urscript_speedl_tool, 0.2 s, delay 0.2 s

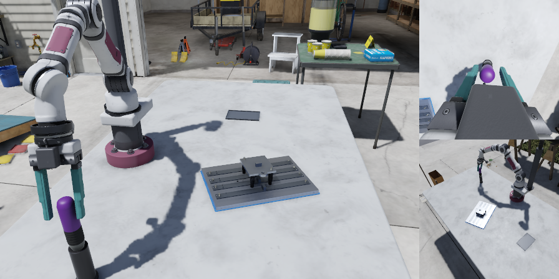R -288 404 488, 1 96 -27, -100 0 -3, 50. Camera 1355, -1 46 89, 100 3 0

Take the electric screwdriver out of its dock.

speedl(in_tool([-0.015, -0.004, 0.059, 0.00, 0.00, 0.00]), a=5)
rq_move(97)
